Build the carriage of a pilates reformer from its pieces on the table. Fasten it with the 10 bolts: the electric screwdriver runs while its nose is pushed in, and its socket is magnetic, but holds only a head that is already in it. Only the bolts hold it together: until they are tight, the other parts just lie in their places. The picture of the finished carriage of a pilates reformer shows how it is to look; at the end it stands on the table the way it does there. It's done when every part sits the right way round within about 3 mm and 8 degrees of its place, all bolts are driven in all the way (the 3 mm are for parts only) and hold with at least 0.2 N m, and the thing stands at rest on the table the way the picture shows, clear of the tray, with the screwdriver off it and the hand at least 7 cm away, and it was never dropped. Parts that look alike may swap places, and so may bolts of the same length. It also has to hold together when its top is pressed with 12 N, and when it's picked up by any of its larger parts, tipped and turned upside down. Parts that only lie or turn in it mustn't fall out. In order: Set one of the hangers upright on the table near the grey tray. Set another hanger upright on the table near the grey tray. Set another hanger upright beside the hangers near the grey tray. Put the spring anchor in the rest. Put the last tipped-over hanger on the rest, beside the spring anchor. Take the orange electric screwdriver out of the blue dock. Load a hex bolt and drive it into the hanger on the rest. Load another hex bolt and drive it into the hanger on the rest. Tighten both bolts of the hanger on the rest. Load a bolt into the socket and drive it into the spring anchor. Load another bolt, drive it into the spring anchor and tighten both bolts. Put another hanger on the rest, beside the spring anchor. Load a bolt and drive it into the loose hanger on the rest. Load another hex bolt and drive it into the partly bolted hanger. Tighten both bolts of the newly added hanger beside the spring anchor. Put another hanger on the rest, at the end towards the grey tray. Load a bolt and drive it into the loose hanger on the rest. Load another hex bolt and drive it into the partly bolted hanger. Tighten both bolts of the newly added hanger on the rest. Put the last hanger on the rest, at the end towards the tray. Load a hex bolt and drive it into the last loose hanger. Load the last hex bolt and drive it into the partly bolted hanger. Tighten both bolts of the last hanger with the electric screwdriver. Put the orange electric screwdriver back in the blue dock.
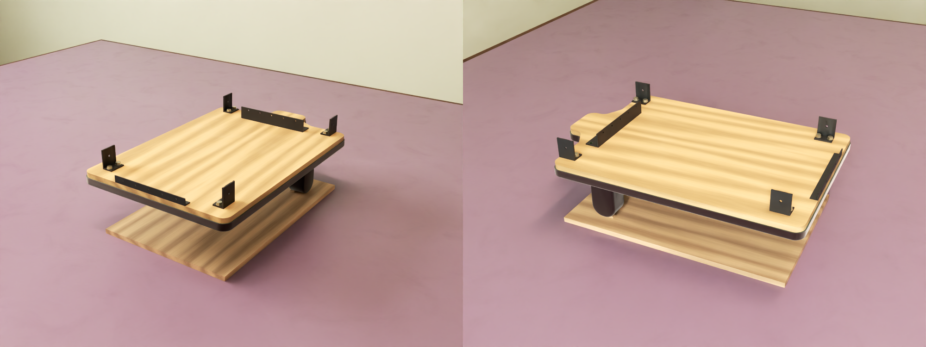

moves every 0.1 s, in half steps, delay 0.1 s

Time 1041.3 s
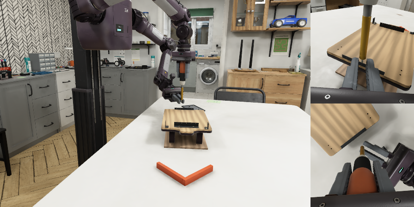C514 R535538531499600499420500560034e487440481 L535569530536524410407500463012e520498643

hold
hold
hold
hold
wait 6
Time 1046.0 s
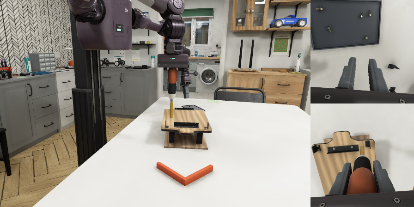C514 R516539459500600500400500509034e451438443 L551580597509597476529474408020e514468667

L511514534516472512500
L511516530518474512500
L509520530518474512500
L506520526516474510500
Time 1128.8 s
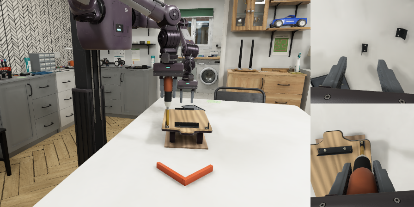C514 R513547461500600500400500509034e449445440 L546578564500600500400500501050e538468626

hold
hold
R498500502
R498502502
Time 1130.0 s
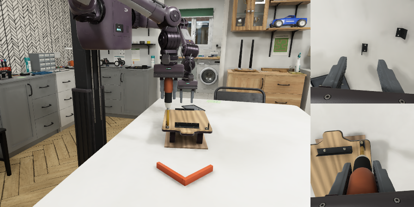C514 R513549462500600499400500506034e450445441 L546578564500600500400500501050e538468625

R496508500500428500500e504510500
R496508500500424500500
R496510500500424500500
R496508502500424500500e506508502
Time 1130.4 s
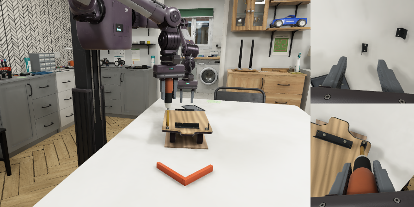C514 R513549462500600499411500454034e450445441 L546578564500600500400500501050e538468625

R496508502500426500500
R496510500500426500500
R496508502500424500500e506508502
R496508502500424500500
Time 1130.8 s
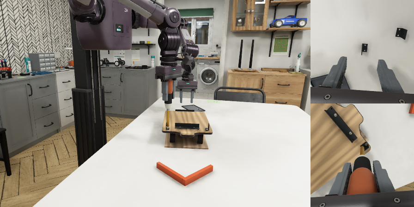C514 R513549462501600500449500414034e450446441 L546578564500600500400500502050e538468626

R496508500500424500500
R494506500500424500500
R494508500500426500500e504514498
R494508502498424500500
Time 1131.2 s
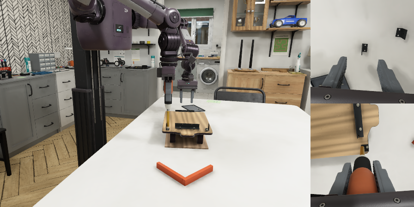C514 R513550462501600500497500400034e450445441 L546578564500600500400500501050e538468626

R494508502500424500500
R494508502500424502500e508510502
R496508502500424502500
R494508502500424502500
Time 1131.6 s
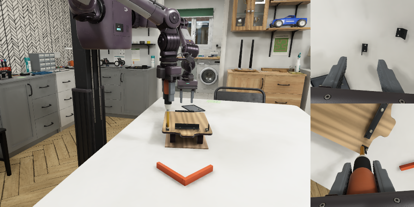C514 R513550462501600500557499418034e450446441 L546578564500600500400500501050e538467625

R494508500500426500500
R494508500500426500500e504512500
R494508500500424502500
R494508500500426502500
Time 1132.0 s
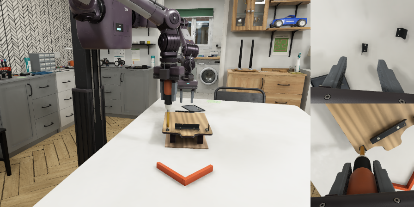C514 R513550462501600500592499462034e451446441 L546578564500600500400500501050e538467625

R494506500500450502500
R494508502
R494508502500496500500
hold
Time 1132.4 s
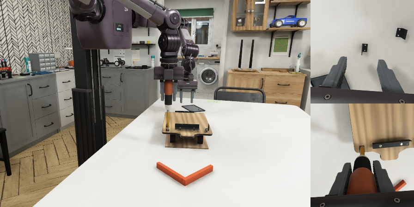C514 R513551462500600500600500490034e451445441 L546578564500600500400500501050e538467625

hold
R496508500
R496508500500500502500
hold
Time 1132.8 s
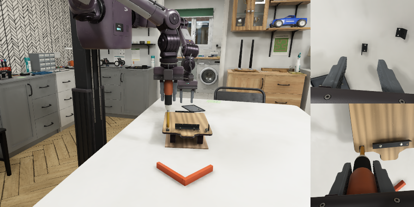C514 R513551462501600500600499491034e451445441 L546578564500600500400500502050e538467625

R494500500
R494490500
R494488500
R496490502
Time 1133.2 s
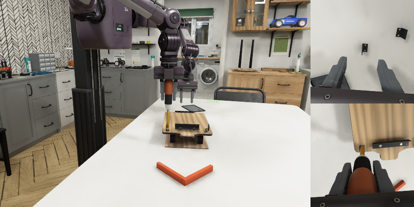C514 R513550462500600500600500491034e450445441 L546578564500600500400500501050e538467625

R496492502
R496492502
hold
hold
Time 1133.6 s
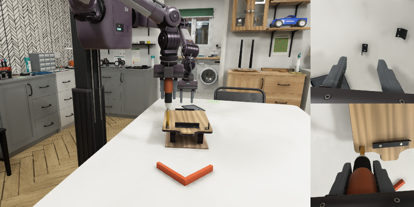C514 R513548462501600500600499491034e450444441 L546578564500600500400500501050e538467625

R496496500
hold
hold
hold
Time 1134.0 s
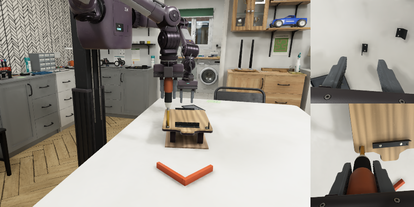C514 R513548462501600501600499491034e450444441 L546578564500600500400500501050e538467625

hold
hold
hold
hold
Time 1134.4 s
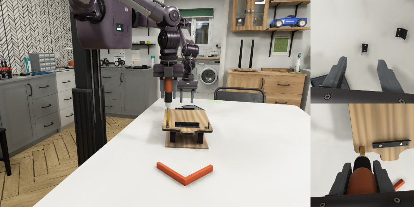C514 R513548462501600501600499491034e450444441 L546578564500600500400500501050e538467625

hold
hold
hold
hold
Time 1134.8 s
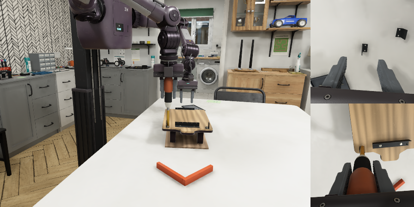C514 R513548462501600501600499491034e450444441 L546578564500600500400500501050e538467625

hold
R496498500498510502500
R498498500498550502500
R500498500500588502500
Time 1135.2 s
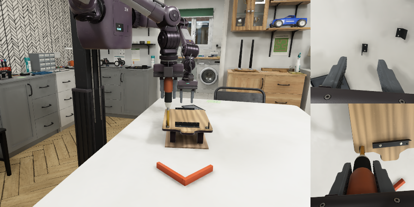C514 R513548462501600500599499488034e450444441 L546578564500600500400500501050e538467625

R500496500500604502500
R498496500498608502500
R496496500498608500500e502514500
R496496500500606500500
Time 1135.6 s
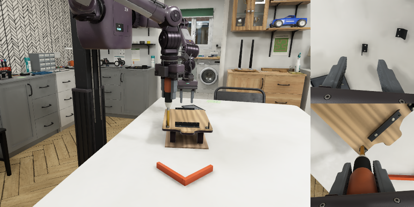C514 R514548462500600500557500418034e449449439 L546578564500600500400500502050e538467626

R496496500498606500500
R496496500498608502500
R498496498500608502500e506512502
R496496498500608502500 Le502498494
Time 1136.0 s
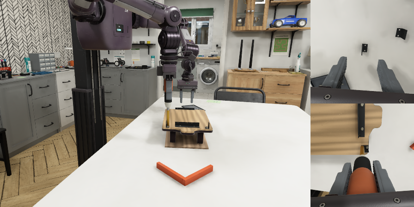C514 R513548462501600500489500401034e448452439 L546578564500600500400500501050e538468626

R496496500498608500500e510500504
R496496502498606500500
R498496502498606502500e510504504
R498496502498608502500e512496506
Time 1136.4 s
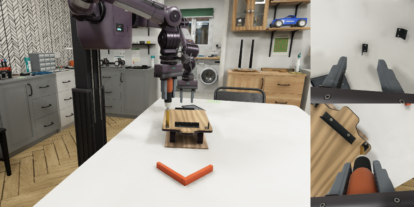C514 R513548462501600500414501448034e447453438 L546578564500600500400500502050e538467625

R496496502498608502500e510494504
R496496500498608500500
R496496500500608500500e508494504
R496496500500606500500
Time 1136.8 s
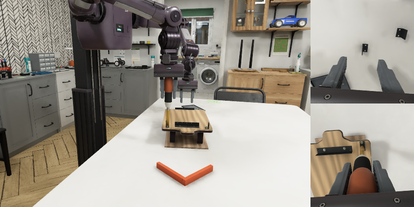C514 R513548462500600500404500528034e447453439 L546578564500600500400500501050e538467625

R496494502498606502500e508504504 L498498502
R498494502498608502500e512494506
R498494502498608502500
R496496502498608500500e508504502
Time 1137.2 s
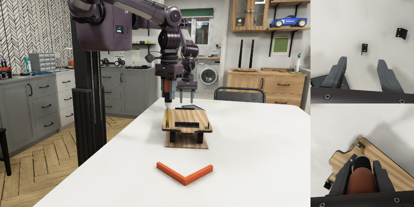C514 R513548462500600500454500589034e448453439 L546578564500600500400500501050e538467626

R496496502500606500500e508494502
R496496500500606500500 Le500504498
R498496502500608500500e508506504
R498496502498598500500
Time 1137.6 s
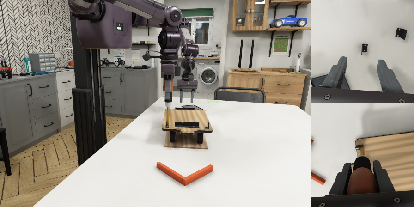C514 R513548462500600500534500594034e447454438 L545579564500600500400500502050e538467625

R498498502498558500500
R498502500
R498512500500502500500
R498518500
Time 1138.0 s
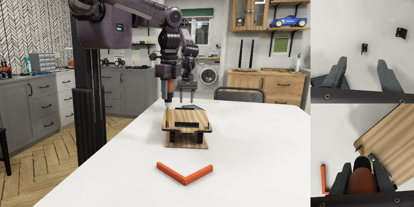C514 R513548462500600500565500576034e448455438 L546578564500600500400500501050e538467625

R498506500
R498492500
R496492500
R496492500
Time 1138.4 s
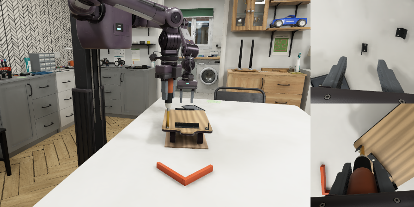C514 R513549462499600500565500576034e448455438 L546578564500600500400500501050e538467625

R496492500
R498490500498496500500
R498490500498484500500
R498490500498480502500
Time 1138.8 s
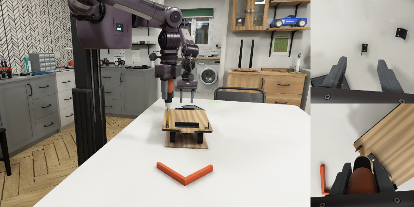C514 R513548462500600500564500577034e447455438 L546578564500600500400500501050e538467625

R496490500498500500500
R496490502500518500500
R496492502500514500500
R496494502
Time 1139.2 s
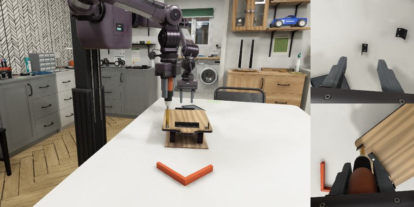C514 R513546462500600500563500578034e447454438 L546578564500600500400500501050e538467625

R496494502
hold
R498496502500502502500
hold
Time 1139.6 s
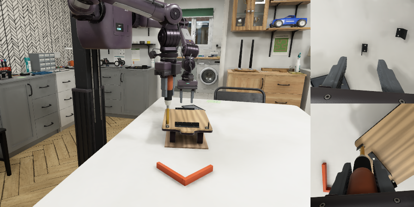C514 R513546462500600500564500576034e447454438 L546578564500600500400500501050e538467625

hold
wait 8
R496496502
R496492502
R498486502500490500500e508482504
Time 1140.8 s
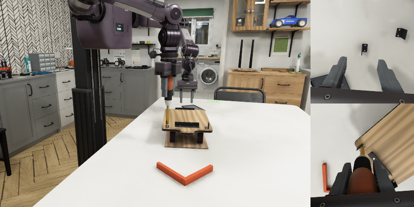C514 R513546462500600500565501576034e447454438 L546578564500600500400500501050e538467625

R498484502500454500500e510472506
R498484502500420502500
R500486502500408502500
R500484502500406500500e508480506
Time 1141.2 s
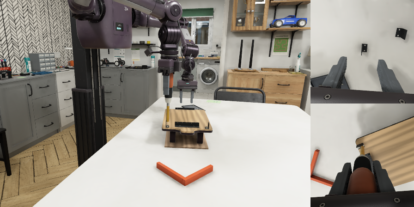C514 R513543462499600500520501598034e448449439 L546578564500600500400500502050e538467625

R502482502500406500500
R502484502500406500500
R504486502500404500500e512480510
R508486502500404500500
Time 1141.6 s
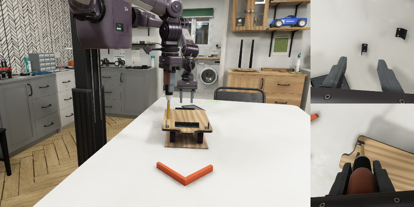C514 R514541462499600500458500591034e448446439 L546578564500600500400500501050e538467625

R510488504500406498500
R510490504500406498500
R508492502500404500500
R506494502500414500500
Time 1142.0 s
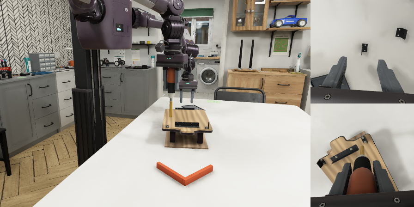C514 R516539462499600500405500531034e451442442 L546578564500600500400500501050e538467625

R504494502500450498500
R500496502498484498500
hold
R496498502500500500500
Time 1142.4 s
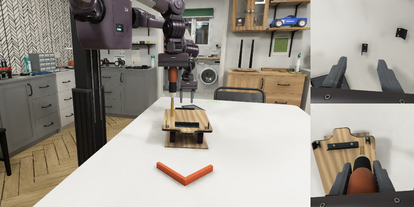C514 R517539462500600499400500509034e451441442 L546578564500600500400500501050e538467625

hold
hold
hold
R498496502
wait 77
R496498500
R492500496
R488504492
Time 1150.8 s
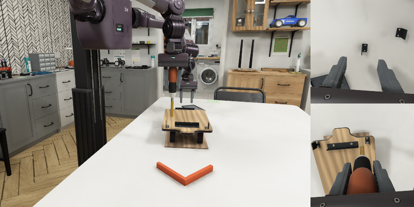C514 R517539462500600499400500509034e450441442 L546578564500600500400500501050e538467625

R484508486
R482510484
R484512490
R490514496
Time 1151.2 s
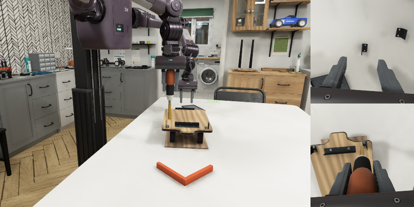C514 R514541459500600499400500509034e447443440 L546578564500600500400500502050e538467625

R496516500
R498514500
R496512502
R496508502
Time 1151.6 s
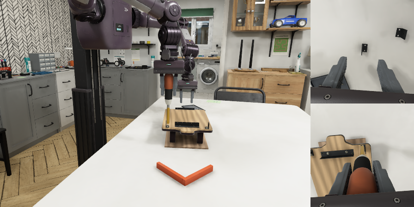C514 R513545458500600499400500509034e448445440 L546578564500600500400500501050e538467625

R496504502
hold
hold
hold
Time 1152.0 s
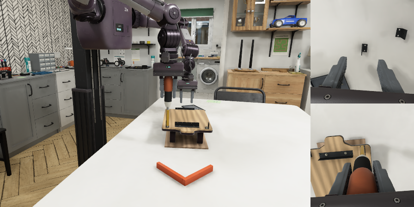C514 R513547458500600499400500509034e448445440 L546578564500600500400500501050e538467625

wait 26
R500498502
hold
hold
hold
R496496502
hold
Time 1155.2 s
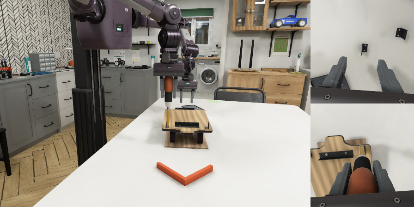C514 R513547458500600499400500509034e448445440 L546578564500600500400500501050e538467625

R498496502
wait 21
R498500502
R498504502
R498512502e516500506
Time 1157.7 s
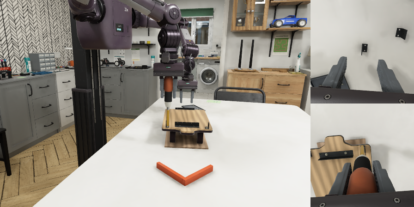C514 R513547459500600499400500509034e448445440 L546578564500600500400500501050e538467625

R498514502
hold
R498504502
R498500502
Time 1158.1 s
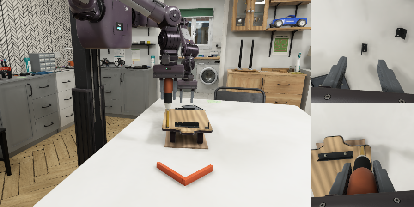C514 R513548459500600499400500509034e450445440 L545578564500600500400500501050e538467625

R498496502
R498496502
R498496502
R498496502500500500500
